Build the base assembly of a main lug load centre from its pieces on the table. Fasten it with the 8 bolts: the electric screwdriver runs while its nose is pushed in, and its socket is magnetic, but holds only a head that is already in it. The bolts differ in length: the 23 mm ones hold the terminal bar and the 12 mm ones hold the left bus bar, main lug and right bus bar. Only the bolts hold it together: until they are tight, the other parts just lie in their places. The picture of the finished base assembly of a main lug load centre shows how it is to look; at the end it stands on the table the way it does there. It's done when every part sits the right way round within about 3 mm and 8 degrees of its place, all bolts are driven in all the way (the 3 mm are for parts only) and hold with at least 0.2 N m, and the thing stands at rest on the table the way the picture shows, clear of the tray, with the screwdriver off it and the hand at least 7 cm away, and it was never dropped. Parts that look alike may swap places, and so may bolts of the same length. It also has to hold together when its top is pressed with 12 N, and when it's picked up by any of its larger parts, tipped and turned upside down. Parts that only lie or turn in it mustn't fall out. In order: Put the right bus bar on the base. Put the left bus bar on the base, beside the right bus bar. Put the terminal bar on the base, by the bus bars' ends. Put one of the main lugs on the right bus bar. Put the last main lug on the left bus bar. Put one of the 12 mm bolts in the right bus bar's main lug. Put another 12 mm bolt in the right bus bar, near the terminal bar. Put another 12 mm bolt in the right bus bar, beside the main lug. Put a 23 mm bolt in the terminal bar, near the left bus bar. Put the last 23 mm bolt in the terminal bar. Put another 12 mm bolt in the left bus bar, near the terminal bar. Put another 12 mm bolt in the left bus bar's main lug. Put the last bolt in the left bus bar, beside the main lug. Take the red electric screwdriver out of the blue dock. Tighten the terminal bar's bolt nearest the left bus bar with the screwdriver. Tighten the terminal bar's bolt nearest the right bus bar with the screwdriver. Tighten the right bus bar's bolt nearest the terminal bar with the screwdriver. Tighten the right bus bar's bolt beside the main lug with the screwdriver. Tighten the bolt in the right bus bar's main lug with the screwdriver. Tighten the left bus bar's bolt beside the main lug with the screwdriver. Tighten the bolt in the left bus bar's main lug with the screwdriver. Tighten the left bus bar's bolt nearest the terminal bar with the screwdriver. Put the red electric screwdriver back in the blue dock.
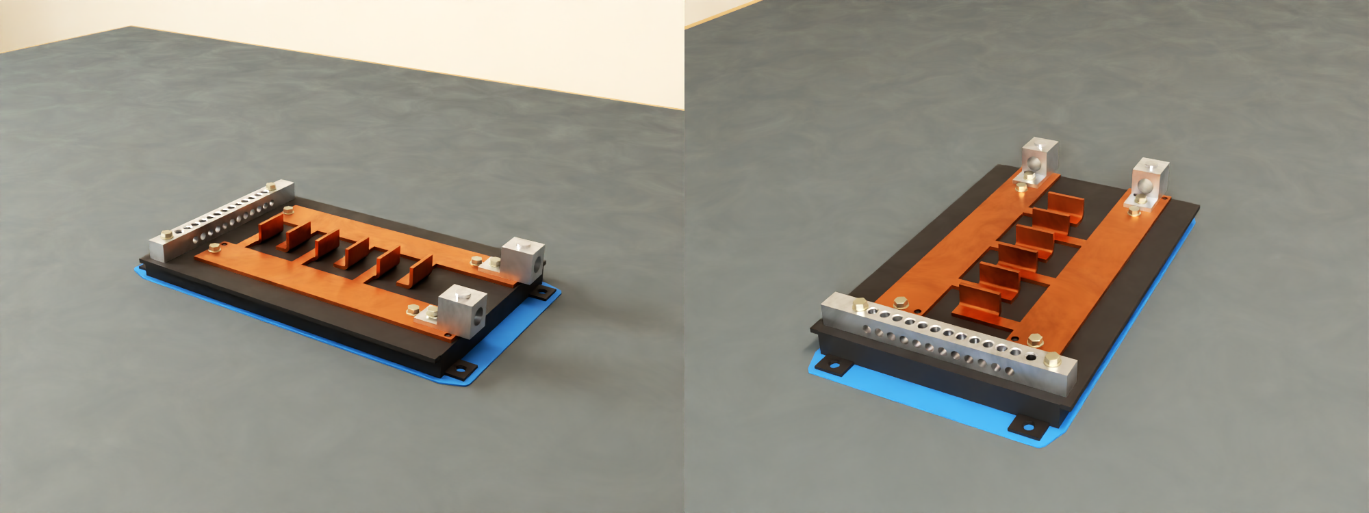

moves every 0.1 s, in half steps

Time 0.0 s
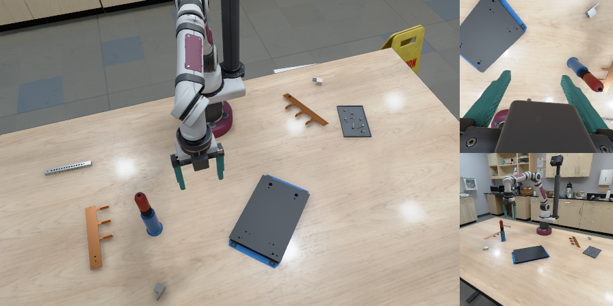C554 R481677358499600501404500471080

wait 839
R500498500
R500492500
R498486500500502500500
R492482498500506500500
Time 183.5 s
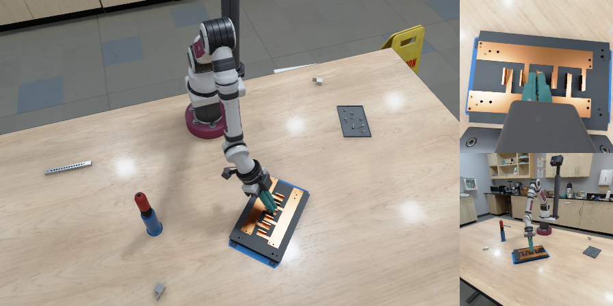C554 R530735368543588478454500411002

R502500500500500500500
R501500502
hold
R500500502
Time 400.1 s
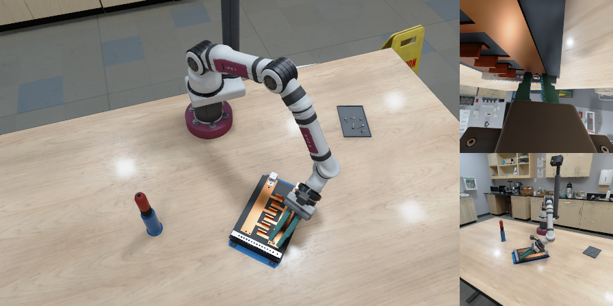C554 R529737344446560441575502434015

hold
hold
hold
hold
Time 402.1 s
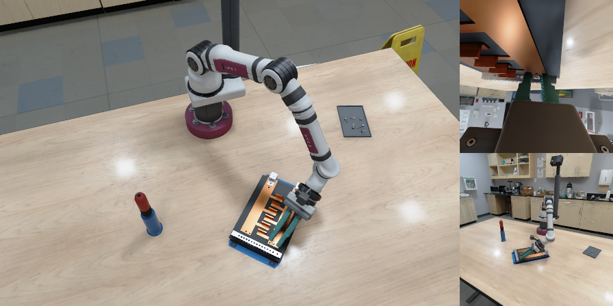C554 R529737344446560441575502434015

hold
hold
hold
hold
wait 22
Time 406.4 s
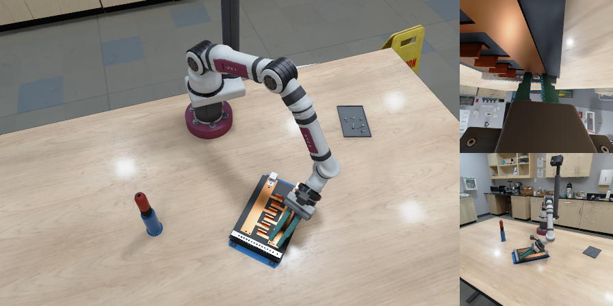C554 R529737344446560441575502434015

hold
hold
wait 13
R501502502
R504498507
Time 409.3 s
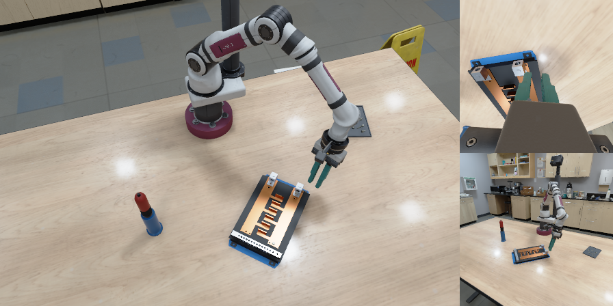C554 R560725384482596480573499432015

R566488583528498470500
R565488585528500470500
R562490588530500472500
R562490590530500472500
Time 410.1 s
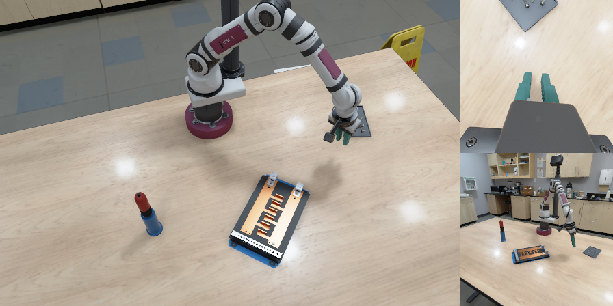C554 R589722424524595520570497429015

R564506582528512470500
R562508580528518472500
R559508569525524473500
R556508555523528475500
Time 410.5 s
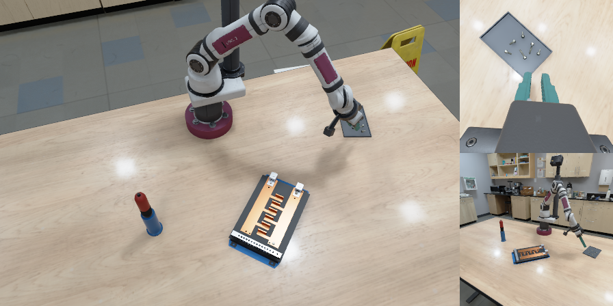C554 R602723440545583531559498419015

R551514542518530478500
R544522530513528483497
R531528518509524490507
R522530510503518495500
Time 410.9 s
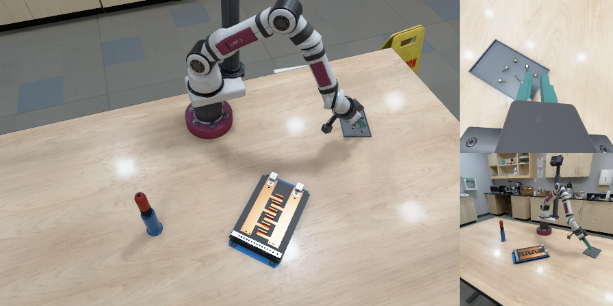C554 R610727445558576529544500410012

R515524508501510496500
R507518504
R503510503500502500500
hold
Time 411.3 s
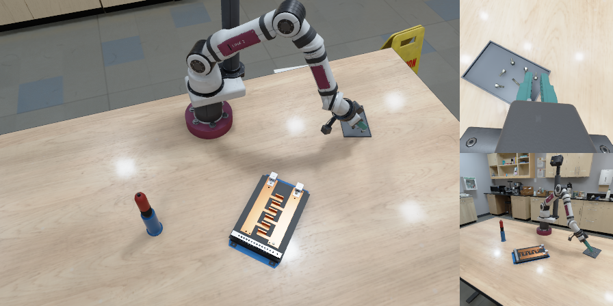C554 R612732447561575526540500408012

hold
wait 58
R502502500
R502506500500502500500
R506514501500504500500
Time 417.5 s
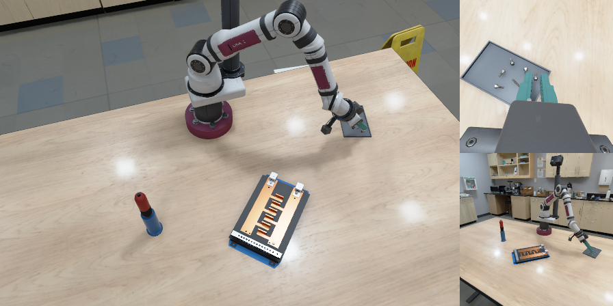C554 R612733447561575526539500408012

R511522505500504500500
R513524505500506500500
R513524505
R507524504500504500500
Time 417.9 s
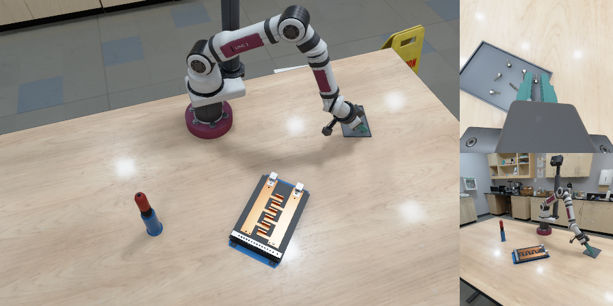C554 R615738448561575524536500407012

R503522503
R500514500
R500508500
R500504500
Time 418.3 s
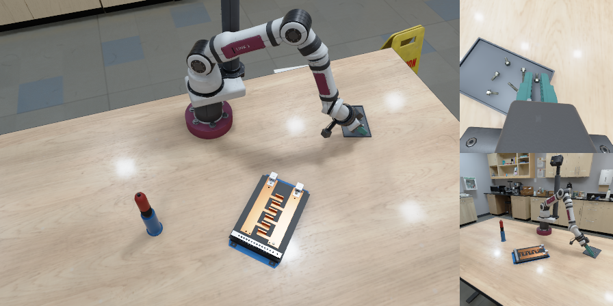C554 R615741448562575523535500406012

hold
hold
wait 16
R500502500500500500488
hold
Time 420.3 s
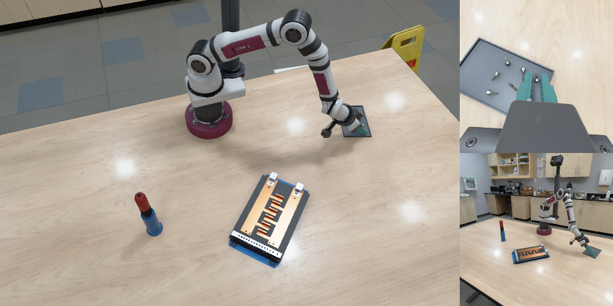C554 R615741448562575523535500406010

hold
hold
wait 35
R500496498
R500490498
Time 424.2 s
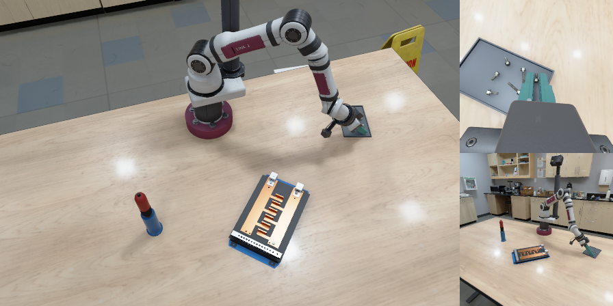C554 R615740448562575523535500406008

R498482493501504502500
R493476486505508505500
R488474474510512509500
R483474463513518514500
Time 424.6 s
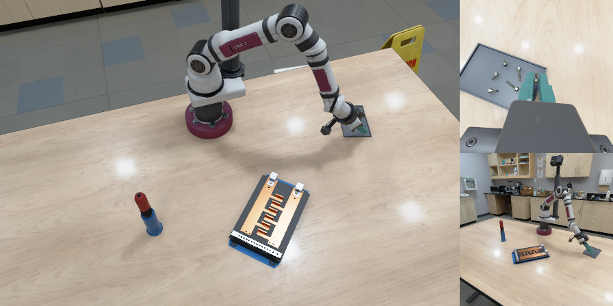C554 R613735444560577523528507404008

R476476449518526519500
R474478440521530522500
R469478434525534523500
R461480433527538525500
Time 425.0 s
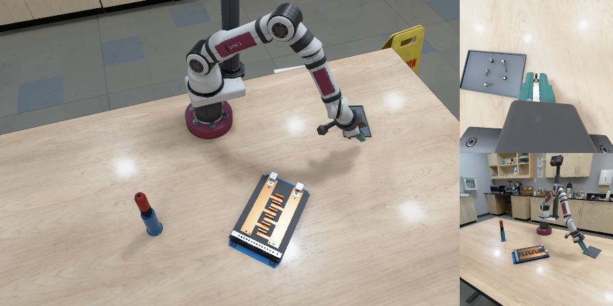C554 R607731432554581523506523403008

R456482429528542530500
R451484426529546532500
R441488421531550533500
R435490422531552533500
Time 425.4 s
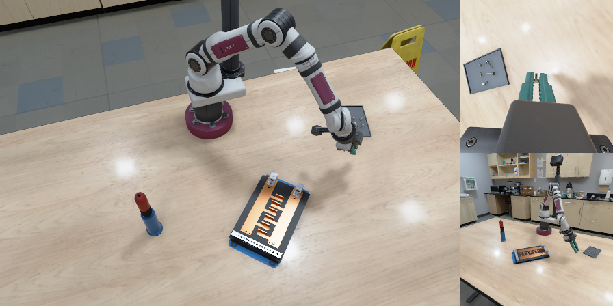C554 R595727414542587526463542418008

R432488425533554533500
R431486429534556535500
R430488433534556535500
R430494435534558535500
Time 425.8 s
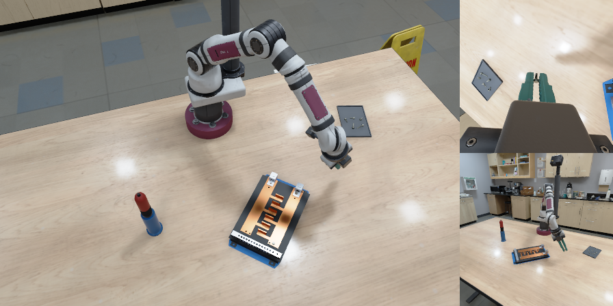C554 R579724399532589532424545453008

R425500438536558536500
R418508442536558538500
R412510447536558538500
R411510453536558538500
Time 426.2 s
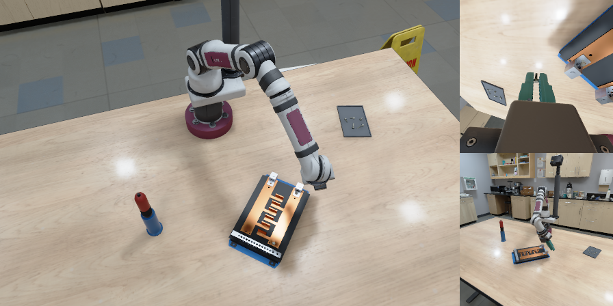C554 R561725387525586544404527502008

R418514459532554535500
R431518462530546530500
R450524471521534522500
R465532483515522516500
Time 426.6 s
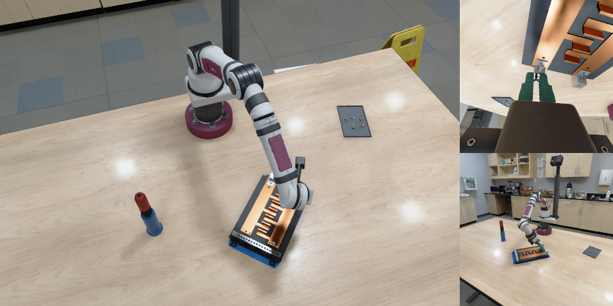C554 R548729380523582552406506533008

R481532493508512508500
R492528498
R498520500
R500512500
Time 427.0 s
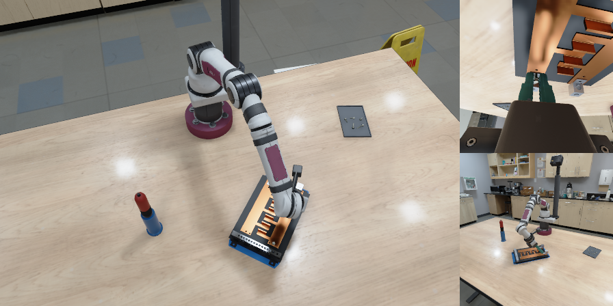C554 R546735380523581554408501538008

hold
R500502500
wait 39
R500502500
R500506500
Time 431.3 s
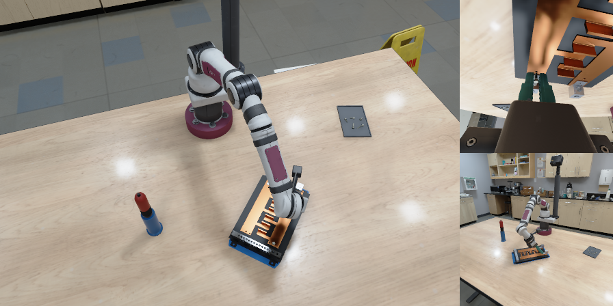C554 R546736380523581554408501538008

R500506500
R502504500
hold
R500500498
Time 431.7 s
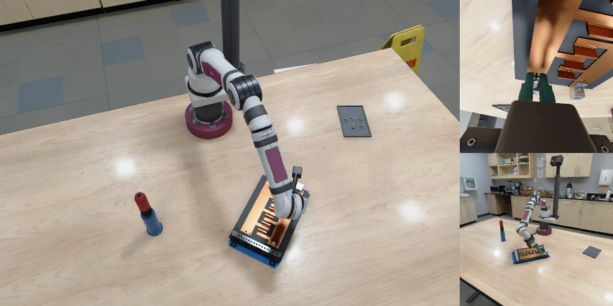C554 R546736380523581554408501538008

R500502498
R502502500
hold
R501498502
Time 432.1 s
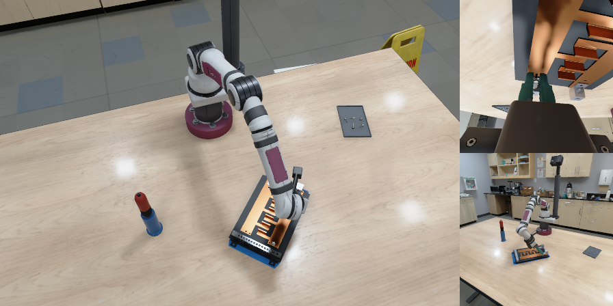C554 R546737380523581554407501538008

R499500504
R499500504
R498502501
hold
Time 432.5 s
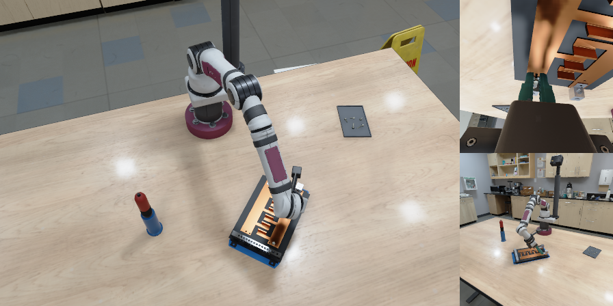C554 R546737380524581553408502538008

R498502500
hold
R500500500
hold
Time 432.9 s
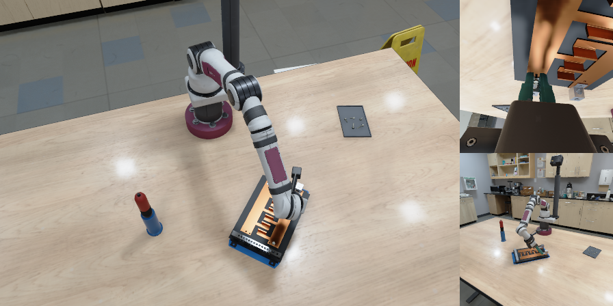C554 R546737380523581554408501538008

R500502500
hold
R500502500
hold
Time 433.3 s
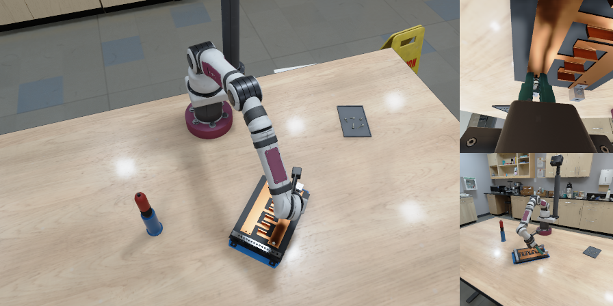C554 R546737380523581554408501538008

hold
hold
hold
hold
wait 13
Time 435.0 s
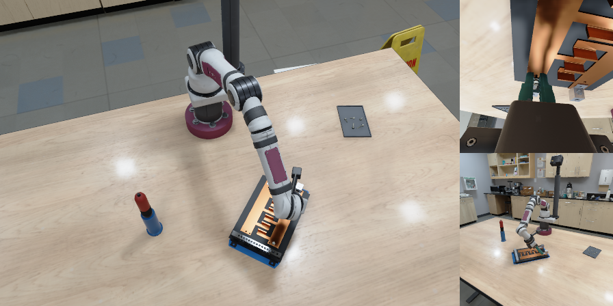C554 R546737380523581554408501538008

hold
hold
hold
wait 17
R500500500500500500515
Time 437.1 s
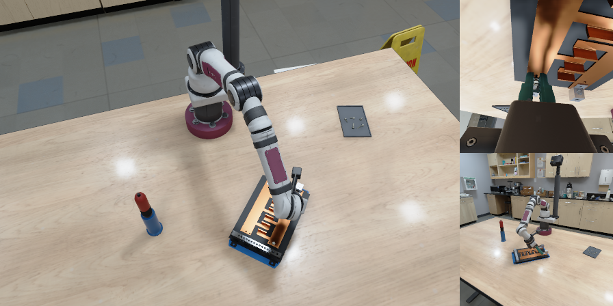C554 R546737380523581554408501538008

R500500500500500500507
hold
hold
hold
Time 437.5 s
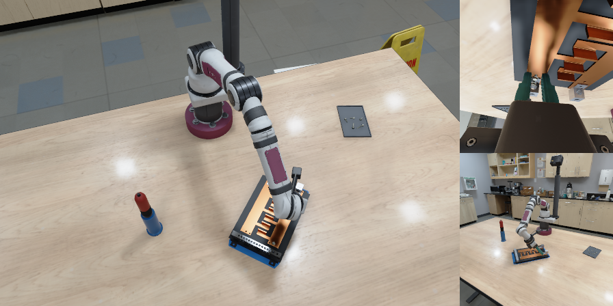C554 R546737380523581554408501538015

hold
hold
hold
hold
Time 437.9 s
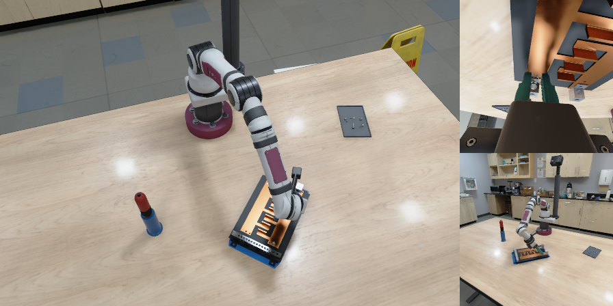C554 R546737380523581554408501538015

hold
hold
hold
hold
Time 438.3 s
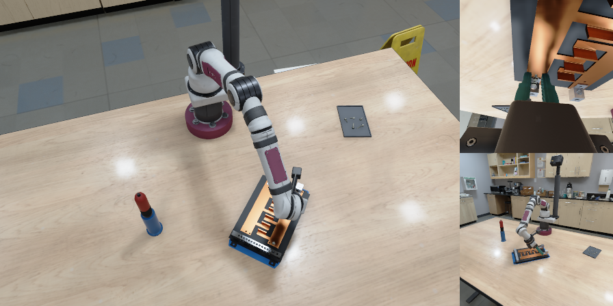C554 R546737380523581554408501538015

hold
hold
hold
hold
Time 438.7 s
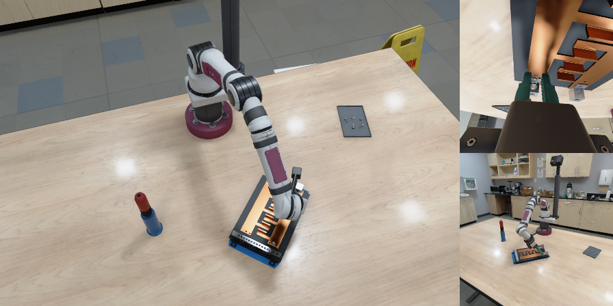C554 R546737380523581554408501538015

hold
hold
hold
hold
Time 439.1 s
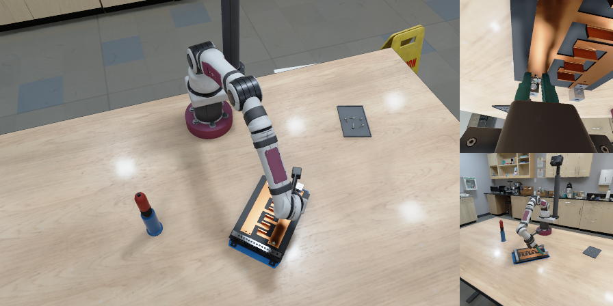C554 R546737380523581554408501538015

hold
hold
hold
hold
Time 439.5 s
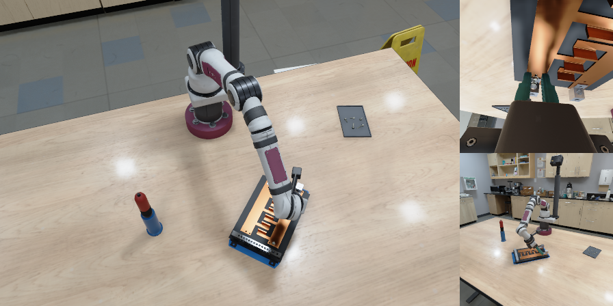C554 R546737380523581554408501538015

hold
hold
hold
hold
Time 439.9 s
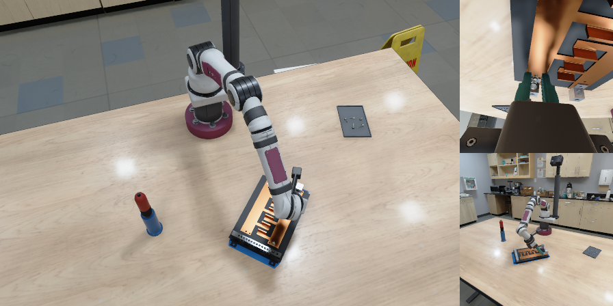C554 R546737380523581554408501538015

hold
hold
hold
hold
